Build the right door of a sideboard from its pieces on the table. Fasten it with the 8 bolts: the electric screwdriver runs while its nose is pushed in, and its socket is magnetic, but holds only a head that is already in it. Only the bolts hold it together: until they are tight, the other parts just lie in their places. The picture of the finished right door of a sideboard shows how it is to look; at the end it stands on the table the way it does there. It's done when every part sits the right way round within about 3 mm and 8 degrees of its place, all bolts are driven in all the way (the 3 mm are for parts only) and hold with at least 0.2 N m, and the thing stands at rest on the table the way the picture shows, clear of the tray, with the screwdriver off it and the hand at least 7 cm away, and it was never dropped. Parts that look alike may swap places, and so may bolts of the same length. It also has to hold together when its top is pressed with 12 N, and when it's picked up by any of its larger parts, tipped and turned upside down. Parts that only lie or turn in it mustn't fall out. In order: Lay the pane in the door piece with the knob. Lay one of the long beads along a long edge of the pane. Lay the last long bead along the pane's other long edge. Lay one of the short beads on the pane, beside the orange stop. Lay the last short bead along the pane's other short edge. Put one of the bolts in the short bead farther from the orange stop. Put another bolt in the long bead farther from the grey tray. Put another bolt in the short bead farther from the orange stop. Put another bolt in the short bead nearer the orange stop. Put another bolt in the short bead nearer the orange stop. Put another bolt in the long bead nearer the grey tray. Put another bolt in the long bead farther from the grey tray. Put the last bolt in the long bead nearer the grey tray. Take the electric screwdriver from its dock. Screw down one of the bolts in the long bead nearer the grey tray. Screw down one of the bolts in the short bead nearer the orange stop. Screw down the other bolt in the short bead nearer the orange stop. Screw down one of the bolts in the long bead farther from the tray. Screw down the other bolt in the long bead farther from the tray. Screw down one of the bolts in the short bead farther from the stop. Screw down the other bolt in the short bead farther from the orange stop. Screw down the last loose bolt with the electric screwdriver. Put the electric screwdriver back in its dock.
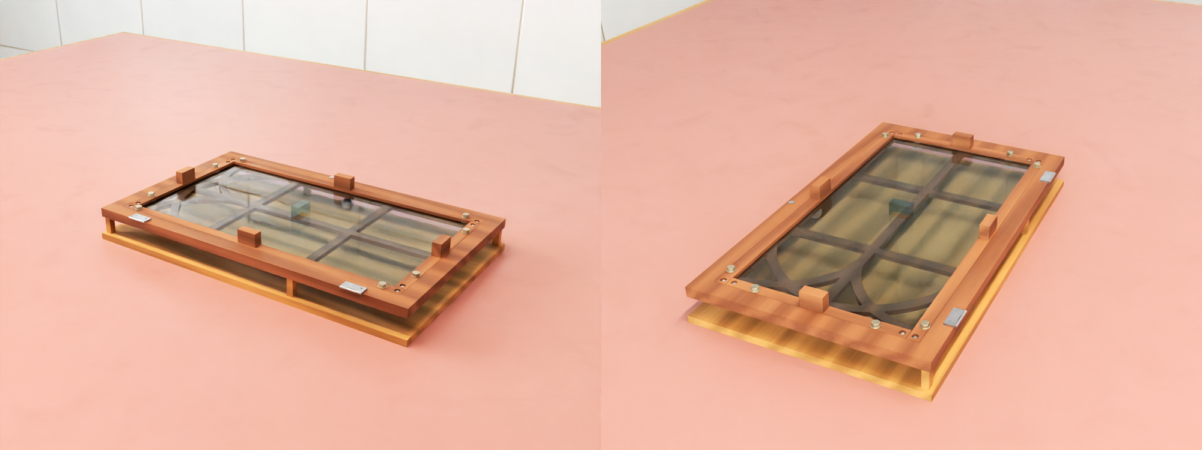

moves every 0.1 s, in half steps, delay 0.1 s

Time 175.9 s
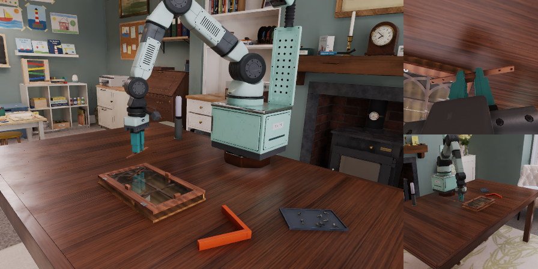C514 R444580497500600500536500593017e476448514

R489500457500538500500
R489502457500538500500
R488502449500536500500
R486506439500534500500
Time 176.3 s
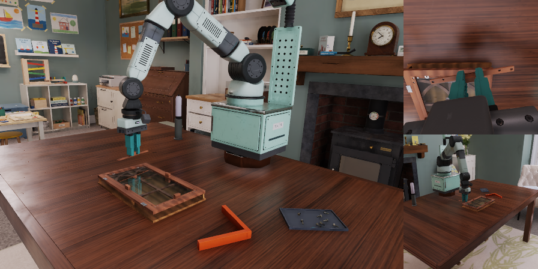C514 R442580488501600500561500580017e478450506

R486518441500524500500
R489526453500510502500
R492530471
R497528488
